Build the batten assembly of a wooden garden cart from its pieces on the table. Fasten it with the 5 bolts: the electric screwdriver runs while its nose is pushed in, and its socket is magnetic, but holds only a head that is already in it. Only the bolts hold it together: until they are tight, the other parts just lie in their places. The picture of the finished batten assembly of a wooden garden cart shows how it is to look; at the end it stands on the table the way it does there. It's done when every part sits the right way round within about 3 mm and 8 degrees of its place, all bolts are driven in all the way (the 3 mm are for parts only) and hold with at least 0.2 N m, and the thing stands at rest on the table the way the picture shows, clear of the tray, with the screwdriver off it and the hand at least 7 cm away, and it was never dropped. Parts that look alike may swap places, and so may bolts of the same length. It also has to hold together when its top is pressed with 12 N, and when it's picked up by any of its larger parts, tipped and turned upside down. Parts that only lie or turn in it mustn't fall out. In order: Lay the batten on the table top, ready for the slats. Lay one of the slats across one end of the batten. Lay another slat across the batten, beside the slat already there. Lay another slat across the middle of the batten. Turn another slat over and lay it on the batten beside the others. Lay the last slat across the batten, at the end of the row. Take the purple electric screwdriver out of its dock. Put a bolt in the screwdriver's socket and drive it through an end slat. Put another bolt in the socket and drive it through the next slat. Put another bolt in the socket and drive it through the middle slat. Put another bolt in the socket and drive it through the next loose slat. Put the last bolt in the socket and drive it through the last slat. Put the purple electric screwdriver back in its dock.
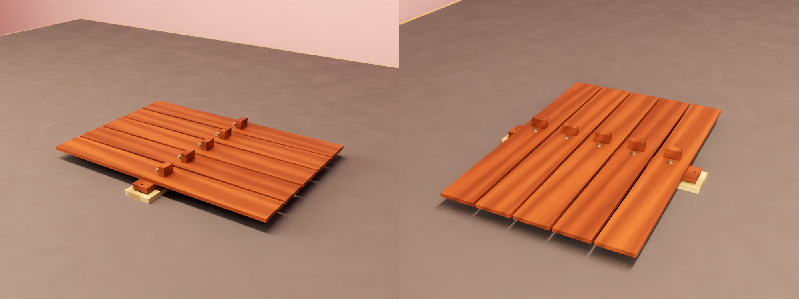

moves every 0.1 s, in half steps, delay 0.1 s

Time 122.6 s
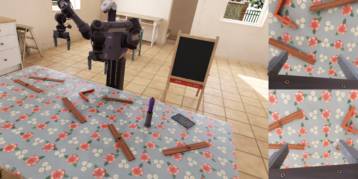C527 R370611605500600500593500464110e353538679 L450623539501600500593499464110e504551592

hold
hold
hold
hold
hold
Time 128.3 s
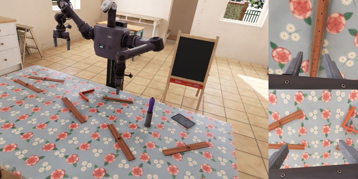C527 R370610605500600500593500464110e352538679 L487677572500600500494500400045e550578595

L506542492500502500500e494528490
L506546492500504500500e496538489
L503544495e495536488
L501534498
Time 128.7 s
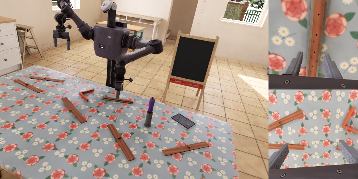C527 R370610605500600500593500464110e352537679 L488686570500600500493500400045e549585593

L502522501
L499510502
hold
L499500502
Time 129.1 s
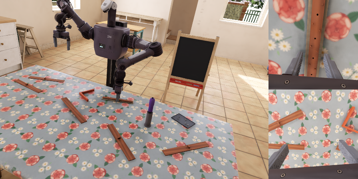C527 R370610605500600500593500464110e352537679 L488691570500600500492500400045e548586592

L501498503500500500460
L501498503500500500460
L499498502500500500460
hold
hold
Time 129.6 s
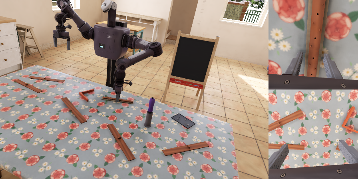C527 R370610605500600500593500464110e352537679 L488691570500600500492500400037e548586592

L501498503498500499463
hold
hold
hold
hold
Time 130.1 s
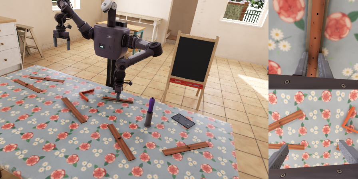C527 R370610605500600500593500464110e352537679 L488691570500600499493499400021e548586593

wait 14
L499496502
L499486502
L500472500
L501458498500498500500
L499450488500492500500
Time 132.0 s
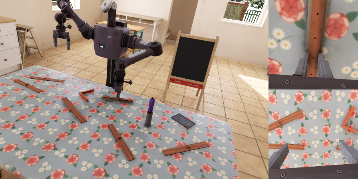C527 R370610605500600500593500464110e352537679 L488687569500600499493499400021e550585594

L497450471500482500500
L494460450500472500500
L491478426500462500500
L487492410500454500500
